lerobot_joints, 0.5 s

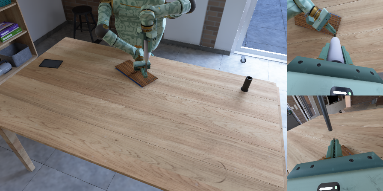R joints 99 -5 -127 96 22 -92 -28, 560 124 63, 89 40 -21, 41 -91 0, 2. L joints 134 23 -108 79 153 -110 52, 570 131 274, 0 0 -100, 57 82 -1, 36. Torso joints 210. Base. Camera 1688 298 948, -72 -12 -68, -17 99 1
{"right_j1.pos": 98.6, "right_j2.pos": -5.5, "right_j3.pos": -127.5, "right_j4.pos": 95.7, "right_j5.pos": 21.9, "right_j6.pos": -92.0, "right_j7.pos": -28.1, "right_grip.pos": 2, "left_j1.pos": 134.3, "left_j2.pos": 23.4, "left_j3.pos": -108.5, "left_j4.pos": 79.4, "left_j5.pos": 153.4, "left_j6.pos": -109.6, "left_j7.pos": 52.2, "left_grip.pos": 33, "t1.pos": 210.2, "forward.pos": 0.0, "left.pos": 0.0, "turn_left.pos": 0.0}

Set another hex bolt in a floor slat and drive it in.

{"right_j1.pos": 98.6, "right_j2.pos": -5.5, "right_j3.pos": -127.5, "right_j4.pos": 95.7, "right_j5.pos": 21.9, "right_j6.pos": -92.0, "right_j7.pos": -28.1, "right_grip.pos": 0, "left_j1.pos": 132.9, "left_j2.pos": 24.0, "left_j3.pos": -108.4, "left_j4.pos": 80.9, "left_j5.pos": 151.1, "left_j6.pos": -107.7, "left_j7.pos": 52.2, "left_grip.pos": 24, "t1.pos": 210.4, "forward.pos": 0.0, "left.pos": -0.1, "turn_left.pos": 0.0}
